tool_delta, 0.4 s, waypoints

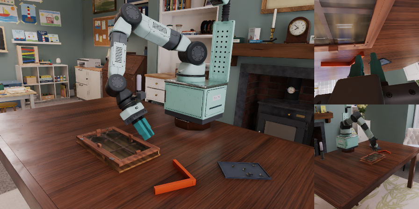R -24 314 769, 58 77 -25, 46 -5 89, 18. Camera 395, 1 25 97, 100 -3 0

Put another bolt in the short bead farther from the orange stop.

R419520569479529462500
